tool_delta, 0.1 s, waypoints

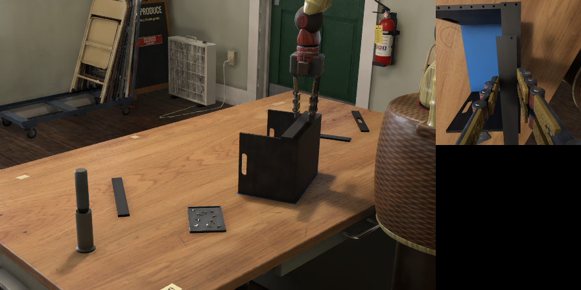R 265 544 1785, 1 100 0, 93 -1 -38, 30. Base. Camera 778, 0 34 94, 100 -1 0

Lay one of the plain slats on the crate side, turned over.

R509484474501501500490
